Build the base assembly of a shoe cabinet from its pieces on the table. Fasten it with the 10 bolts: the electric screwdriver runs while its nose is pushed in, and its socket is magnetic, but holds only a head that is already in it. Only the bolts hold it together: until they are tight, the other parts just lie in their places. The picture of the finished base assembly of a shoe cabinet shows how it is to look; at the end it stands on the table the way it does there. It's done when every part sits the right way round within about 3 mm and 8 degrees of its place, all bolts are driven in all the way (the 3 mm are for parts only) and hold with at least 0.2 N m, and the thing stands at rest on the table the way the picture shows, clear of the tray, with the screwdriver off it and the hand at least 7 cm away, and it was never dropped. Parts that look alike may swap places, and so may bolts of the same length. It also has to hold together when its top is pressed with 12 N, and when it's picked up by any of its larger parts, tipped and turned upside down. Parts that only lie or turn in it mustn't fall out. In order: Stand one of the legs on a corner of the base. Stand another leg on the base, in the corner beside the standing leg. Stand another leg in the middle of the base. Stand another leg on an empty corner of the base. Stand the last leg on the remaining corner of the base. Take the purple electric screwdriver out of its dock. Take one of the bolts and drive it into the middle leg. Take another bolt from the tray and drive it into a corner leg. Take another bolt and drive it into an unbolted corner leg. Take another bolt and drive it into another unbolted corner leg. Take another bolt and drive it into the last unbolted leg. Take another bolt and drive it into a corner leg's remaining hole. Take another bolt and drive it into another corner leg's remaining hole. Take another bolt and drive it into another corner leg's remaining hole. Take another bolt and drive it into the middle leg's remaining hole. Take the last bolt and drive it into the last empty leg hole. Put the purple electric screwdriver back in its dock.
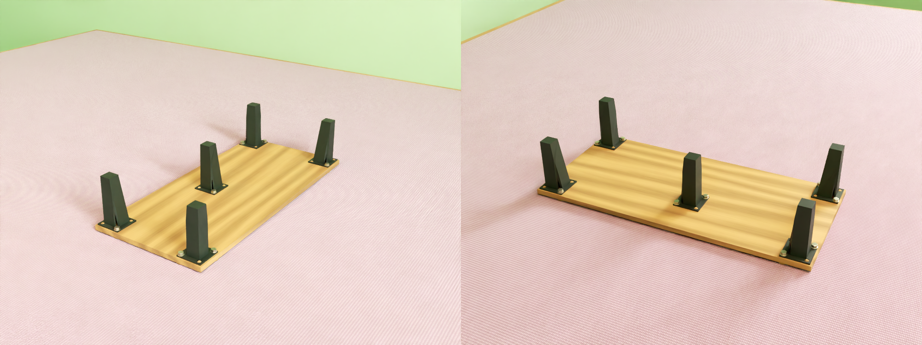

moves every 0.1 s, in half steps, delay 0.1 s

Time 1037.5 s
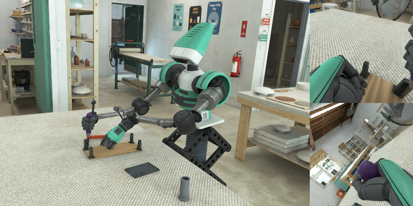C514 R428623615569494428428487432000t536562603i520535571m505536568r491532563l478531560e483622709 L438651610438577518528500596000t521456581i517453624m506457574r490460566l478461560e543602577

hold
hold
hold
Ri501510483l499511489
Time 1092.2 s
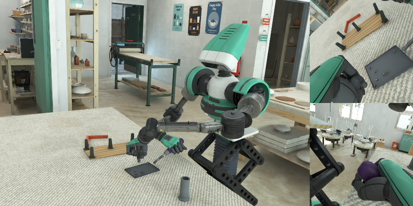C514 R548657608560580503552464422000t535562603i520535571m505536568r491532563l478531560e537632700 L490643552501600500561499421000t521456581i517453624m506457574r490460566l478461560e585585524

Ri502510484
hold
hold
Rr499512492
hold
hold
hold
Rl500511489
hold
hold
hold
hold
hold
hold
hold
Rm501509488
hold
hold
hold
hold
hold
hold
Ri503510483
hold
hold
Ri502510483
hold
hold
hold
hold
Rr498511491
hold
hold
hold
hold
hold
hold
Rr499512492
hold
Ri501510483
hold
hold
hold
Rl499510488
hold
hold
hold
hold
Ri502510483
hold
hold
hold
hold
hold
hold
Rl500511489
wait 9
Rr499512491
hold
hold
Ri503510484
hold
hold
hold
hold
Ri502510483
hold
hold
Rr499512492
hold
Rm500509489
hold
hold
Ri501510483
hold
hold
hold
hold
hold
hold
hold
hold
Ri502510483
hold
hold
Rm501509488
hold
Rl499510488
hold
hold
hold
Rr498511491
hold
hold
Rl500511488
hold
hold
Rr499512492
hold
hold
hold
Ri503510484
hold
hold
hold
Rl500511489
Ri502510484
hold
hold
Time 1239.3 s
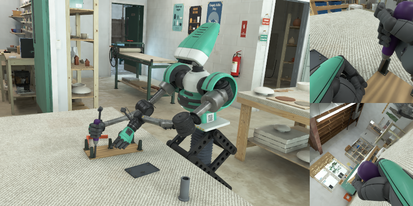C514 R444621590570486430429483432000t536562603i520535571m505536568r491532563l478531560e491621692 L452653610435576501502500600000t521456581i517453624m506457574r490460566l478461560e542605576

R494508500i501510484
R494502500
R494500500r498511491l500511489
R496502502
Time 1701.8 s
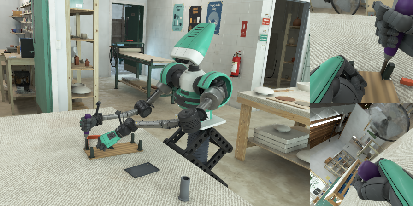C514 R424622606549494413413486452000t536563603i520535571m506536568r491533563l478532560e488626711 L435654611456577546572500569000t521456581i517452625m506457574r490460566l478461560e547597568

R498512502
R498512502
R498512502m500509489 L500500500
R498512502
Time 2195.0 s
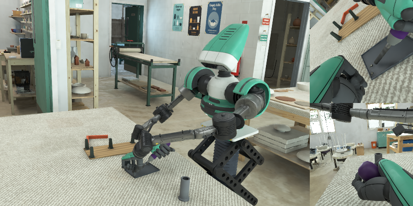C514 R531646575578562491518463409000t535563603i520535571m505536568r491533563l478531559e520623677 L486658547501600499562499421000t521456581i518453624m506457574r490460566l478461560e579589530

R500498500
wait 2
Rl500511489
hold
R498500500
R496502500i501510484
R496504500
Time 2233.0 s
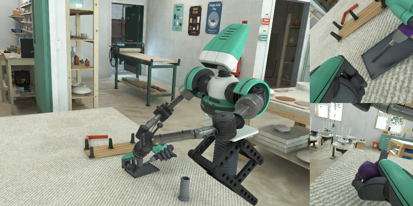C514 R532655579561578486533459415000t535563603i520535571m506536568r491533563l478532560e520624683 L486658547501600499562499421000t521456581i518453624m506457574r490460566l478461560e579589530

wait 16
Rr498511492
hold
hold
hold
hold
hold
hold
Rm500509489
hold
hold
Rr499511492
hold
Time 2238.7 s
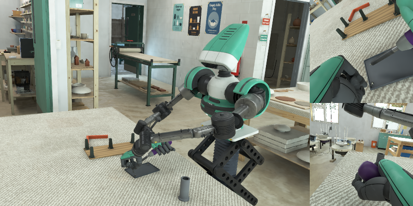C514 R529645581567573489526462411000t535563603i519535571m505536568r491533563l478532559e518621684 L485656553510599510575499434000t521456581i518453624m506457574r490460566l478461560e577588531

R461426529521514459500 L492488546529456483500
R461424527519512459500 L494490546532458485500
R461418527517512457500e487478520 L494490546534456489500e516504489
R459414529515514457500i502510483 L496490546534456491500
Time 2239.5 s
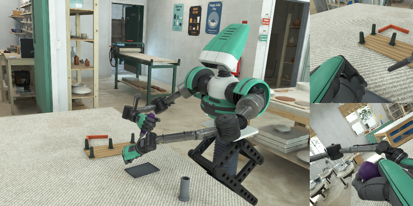C514 R513609594596520483487482403000t535563603i520535571m505536568r491533563l478532560e514614696 L482652575505580560600499492000t521456581i518453624m506457574r490460566l478461560e583590527

R467428529505512458500 L498496510
R471436529503510464500
R481454521501508476500 L500498500502500500500
R490474512500504486500l499510489e510510506
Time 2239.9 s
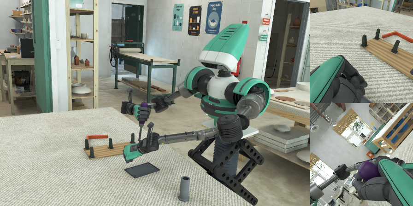C514 R507595599597495476476490404000t535563603i520535571m505536568r491533563l478532560e515614700 L481651577502577564600500498000t521456581i518453624m506457574r490460566l478461560e584590527

R496488504
R500496500500500498500
L502500500
hold
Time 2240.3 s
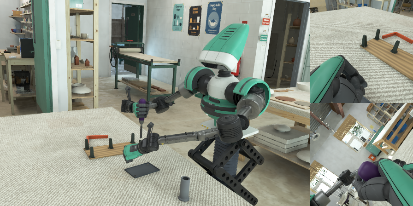C514 R505591600596488474473492404000t535563603i520535571m505536568r491533563l478532560e517615701 L481651577502576564600499498000t521456581i518453624m506457574r490460566l478461560e584590527

Ri502510484
hold
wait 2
B499495500
B498487500
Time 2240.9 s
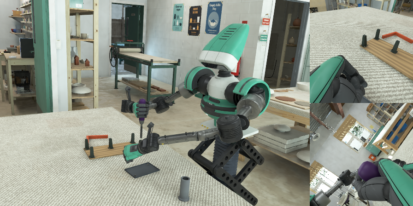C514 R505591600596488474473492404000t535563603i520535571m505536568r491533563l478532560e517615701 L481651577502577564600499498000t521456581i518453624m506457574r490460566l478461560e584591527

B496476501
B494467501
L498498506498500500500 B493458501
Rl500510489 B492452500
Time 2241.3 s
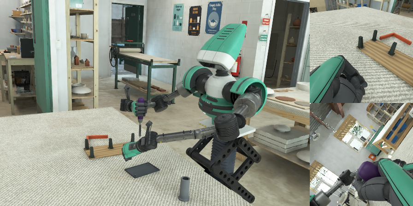C514 R502592608596488474473492404000t535563603i520535571m505536568r491533563l478532560e513615709 L478651584501576565600500498000t521456581i518453624m506457574r490460566l478461560e581591536

B491447501
R500498502 B490445501
B491445501
B491448501
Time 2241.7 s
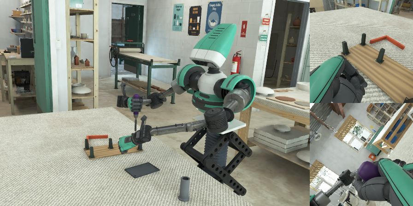C514 R495591628596488474473492404000t535563603i520535571m505536568r491533563l478532560e506615730 L471651605501577564600500498000t521456581i518453624m506457574r490460566l478461560e574590556

B492452501
B493458501
B494466500
B496476500
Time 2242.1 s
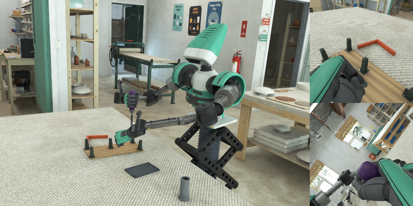C514 R488591648596488475474492404000t535563603i520535571m505536568r491533563l478532560e499615749 L464651624501577564600500499000t521456581i518453624m506457574r490460566l478461560e567590575

B498487500
hold
hold
hold
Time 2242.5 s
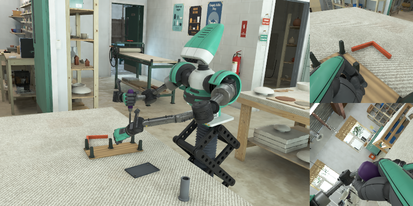C514 R486591654596488475474492404000t535563603i520535571m505536568r491533563l478532560e497615755 L462651630501577564600500499000t521456581i518453624m506457574r490460566l478461560e565590581

hold
hold
hold
hold
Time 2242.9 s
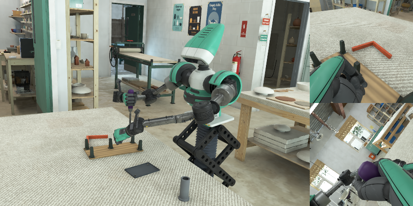C514 R486591654596488475474492404000t535563603i520535571m505536568r491533563l478532560e497615755 L462651630501577564600500499000t521456581i518453624m506457574r490460566l478461560e565590581

hold
hold
hold
hold
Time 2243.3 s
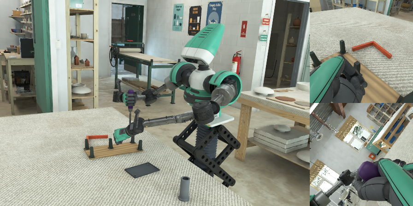C514 R486591653596488475474492404000t535563603i520535571m505536568r491533563l478532560e497615755 L462651630501577564600500499000t521456581i518453624m506457574r490460566l478461560e565590581

hold
hold
hold
hold
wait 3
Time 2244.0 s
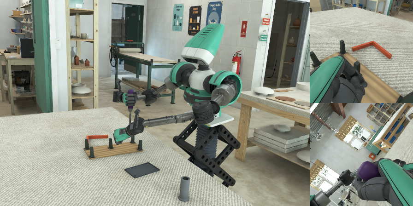C514 R486591653596488475474492404000t535563603i520535571m505536568r491533563l478532560e497615755 L462651630501577564600500499000t521456581i518453624m506457574r490460566l478461560e565590581

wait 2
Rl501511489
hold
R502500500
R500506500
R500516498
R500532498m500509488l499510489
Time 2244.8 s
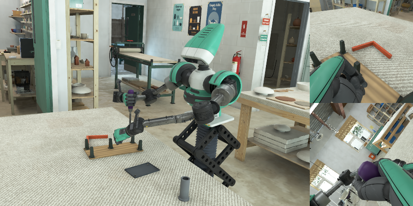C514 R486592653596488475474492404000t535563603i520535571m506536568r491533563l479532560e497616754 L462651630501577564600500499000t521456581i518453624m506457574r490460566l478461560e565590581

R502544496500502502500
R502540496
R502526496
R500512498m501509489
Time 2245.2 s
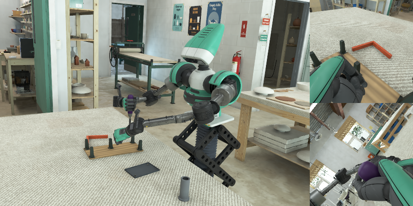C514 R486600652596488474473492404000t535563603i520535571m505536568r491533563l478532560e499618753 L462651630501577564600500499000t521456581i518453624m506457574r490460566l478461560e565590581

hold
hold
hold
Rm502509489
hold
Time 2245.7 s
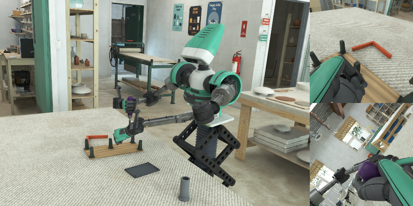C514 R485602652596488474473492404000t535563603i520535571m505536568r491533563l478532560e499619753 L462651630501577564600500499000t521456581i518453624m506457574r490460566l478461560e565590581

hold
hold
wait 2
R502498502500500500500i502510483
hold
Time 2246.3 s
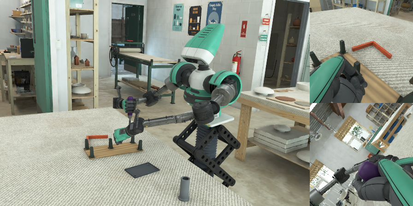C514 R485602652596488474473492404000t535563603i520535571m506536568r491533563l478532560e499619753 L462651630501577564600500499000t521456581i518453624m506457574r490460566l478461560e565590581

Rr498511492
R500498500
hold
hold
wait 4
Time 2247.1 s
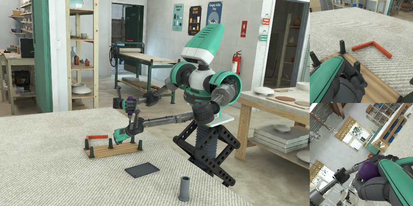C514 R485602652596488474473492404000t535563603i520535571m506536568r490533563l478532560e499619753 L462651630501577564600500499000t521456581i518453624m506457574r490460566l478461560e565590581

Rr499512492
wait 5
Rm501509489
hold
hold
hold
hold
Ri502510484
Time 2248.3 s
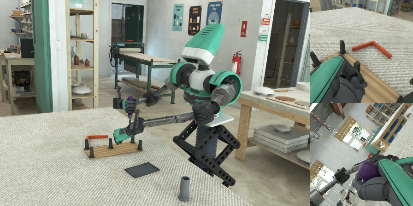C514 R485602652596488474473492404000t535563603i520535571m505536568r491533563l478532560e499619753 L462651630501577564600500499000t521456581i518453624m506457574r490460566l478461560e565590581

hold
Rr499512493
hold
hold
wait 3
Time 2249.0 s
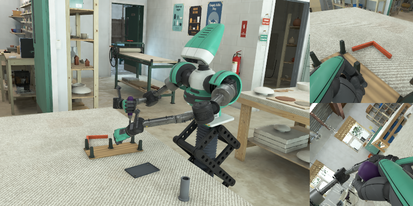C514 R485602652596488474473492404000t535563603i520535571m505536568r491533563l478532560e499619753 L462651630501577564600500499000t521456581i518453624m506457574r490460566l478461560e565590581

Rr499511492
hold
hold
Rm501510490
hold
hold
hold
hold
Rm501509489
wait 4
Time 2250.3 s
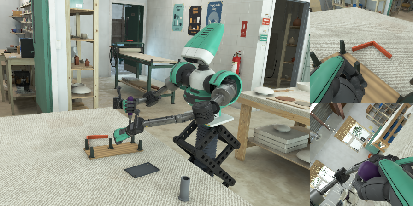C514 R485602652596488474473492404000t535563603i520535571m505536568r491533563l478532560e499619753 L462651630501577564600500499000t521456581i518453624m506457574r490460566l478461560e565590581

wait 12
Ri501510483
hold
hold
hold
hold
hold
Rm501509488
hold
R502506504
R502516510i502510484
R502530510r498511492
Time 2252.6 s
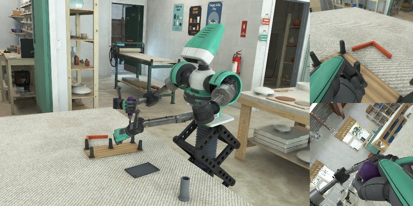C514 R486603653596488474473492404000t535563603i519535571m505536568r491533563l478532560e499619753 L462651630501577564600500499000t521456581i518453624m506457574r490460566l478461560e565590581

R502542506
R502548502
R502546500
R504536500e504504496
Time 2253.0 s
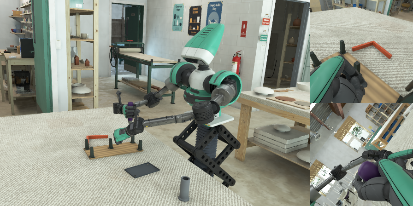C514 R486613654596488474473492404000t535563603i520535571m505536568r490533563l478532560e502622753 L462651630501577564600500499000t521456581i518453624m506457574r490460566l478461560e565590581

R504526502
R502512502
hold
Rr499512492
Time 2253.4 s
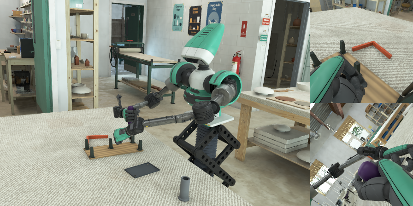C514 R486616654596488474473492404000t535563603i520535571m505536568r490533563l478532560e502622753 L462651630501577564600500499000t521456581i518453624m506457574r490460566l478461560e565590581

hold
Rm502509489
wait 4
Rm501509489
hold
hold
hold
Rr499512492
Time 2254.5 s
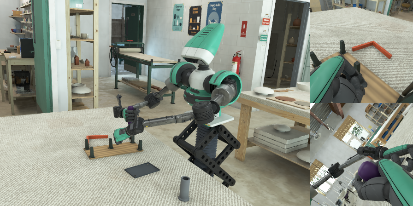C514 R486616654596488474473492404000t535563603i520535571m506536568r491533563l478532560e502622753 L462651630501577564600500499000t521456581i518453624m506457574r490460566l478461560e565590581

hold
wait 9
Ri502510484
hold
hold
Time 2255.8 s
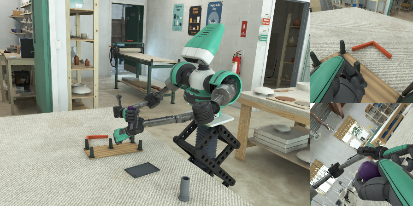C514 R486616654596488474473492404000t535563603i520535571m506536568r491533563l478532560e502622753 L462651630501577564600500499000t521456581i518453624m506457574r490460566l478461560e565590581

hold
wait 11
R502502500
R502504498
R502506498
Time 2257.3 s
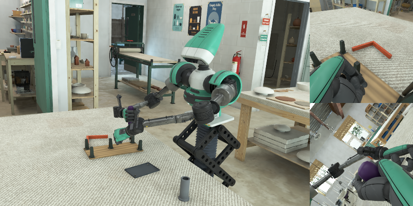C514 R486617654596488474473492404000t535563603i520535571m506536568r491533563l478532560e502622753 L462651630501577564600500499000t521456581i518453624m506457574r490460566l478461560e565590581

R502506496
R504504498
hold
Rr499512493
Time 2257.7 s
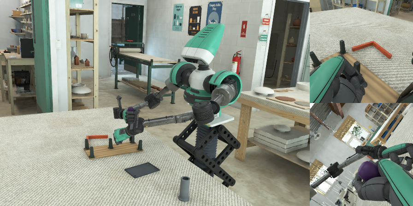C514 R487618653596488474473492404000t535563603i520535571m506536568r491533563l478532560e502623752 L462651630501577564600500499000t521456581i518453624m506457574r490460566l478461560e565590581

R502498502
R500498502m501510490
hold
R498500498
R498500496i502510483
Rm501509489r499511492
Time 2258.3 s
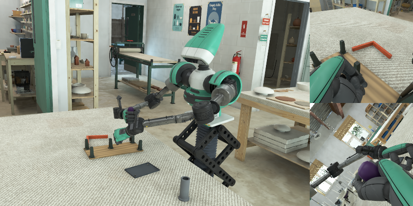C514 R486618653596488474473492404000t535563603i520535571m506536568r491533563l478532560e502623752 L462651630501577564600500499000t521456581i518453624m506457574r490460566l478461560e565590581

R502498498
R504498502
R504496504
R500496504
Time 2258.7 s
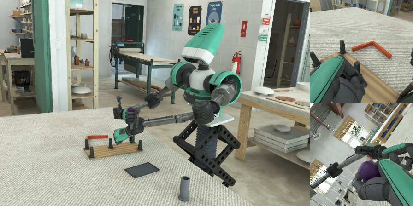C514 R486618653596488474473492404000t535563603i520535571m505536568r491533563l478532560e502623752 L462651630501577564600500499000t521456581i518453624m506457574r490460566l478461560e565590581

R498498502
R498500500r498511492
R500500498
hold
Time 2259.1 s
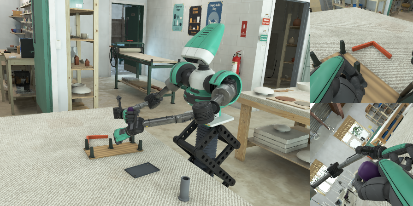C514 R486618653596488474473492404000t535563603i520535571m505536568r490533563l478532560e502623752 L462651630501577564600500499000t521456581i518453624m506457574r490460566l478461560e565590581

R502500500
hold
R502498502
hold
hold
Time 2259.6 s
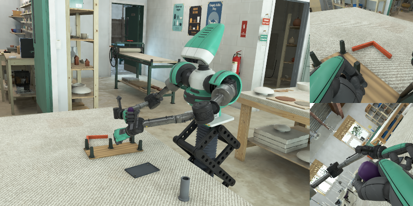C514 R486619653596488474473492404000t535563603i520535571m505536568r490533563l478532560e503623752 L462651630501577564600500499000t521456581i518453624m506457574r490460566l478461560e565590581

R500498500
Rr499511492
R502500498
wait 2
R502498502
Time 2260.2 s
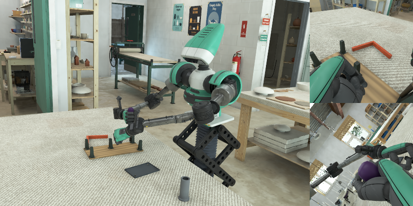C514 R486619653596488474473492404000t535563603i520535571m505536568r491533563l478532560e503623751 L462651630501577564600500499000t521456581i518453624m506457574r490460566l478461560e565590581

R500500502
Rm501509488
R500500500
hold
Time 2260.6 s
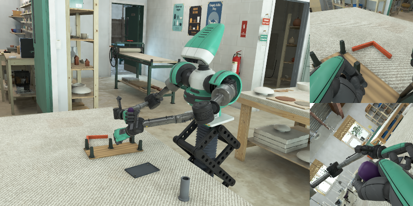C514 R486619653596488474473492404000t535563603i520535571m505536568r491533563l478532560e503623751 L462651630501577564600500499000t521456581i518453624m506457574r490460566l478461560e565590581

hold
Rr499512492
Rm501509489
hold
hold
hold
hold
hold
hold
Ri502510484
hold
hold
hold
hold
hold
hold
hold
Rr499512493
hold
hold
hold
hold
hold
Rr499511492
hold
hold
Rl499510489
hold
hold
hold
hold
hold
Rl500510489
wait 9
Ri501510484r498511492
hold
Rm502510490
hold
hold
hold
hold
Rm501509489
Rr499512492
Ri502510484
Rl501511489
hold
hold
hold
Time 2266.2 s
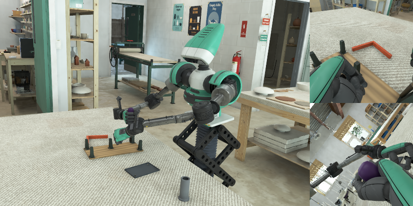C514 R486619653596488474473492404000t535563603i520535571m506536568r491533563l478532560e503623751 L462651630501577564600500499000t521456581i518453624m506457574r490460566l478461560e565590581

hold
Rl499510489
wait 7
Rr499512492
hold
hold
hold
hold
hold
Rm501509488
hold
hold
hold
R500500500
R498502496504500500500
R498504494506500500500
R498506492506500500500m501509489
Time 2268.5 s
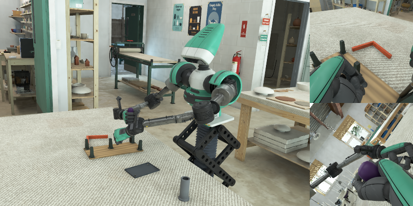C514 R486619653596488474473493404000t535563603i520535571m505536568r491533563l478532560e502623751 L462651630501577564600500499000t521456581i518453624m506457574r490460566l478461560e565590581

R496508490508500498500
R496510490508500498500
R496510490506502498500
hold
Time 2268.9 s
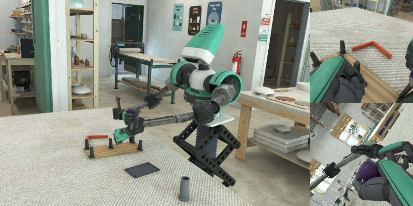C514 R486620651596488474473497404000t535563603i520535571m505536568r491533563l478532560e501622750 L462651630501577564600500499000t521456581i518453624m506457574r490460566l478461560e565590581

R498508498502500500500
R498508500
hold
R496510500
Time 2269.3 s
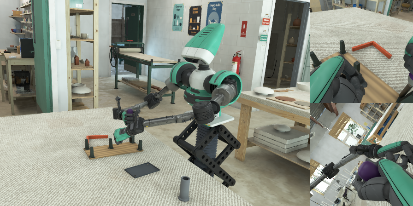C514 R486620650596488473473499404000t535563603i520535571m505536568r491533563l478532560e501622749 L462651630501577564600500499000t521456581i518453624m506457574r490460566l478461560e565590581

R496510498
R496510500
R496512500
hold
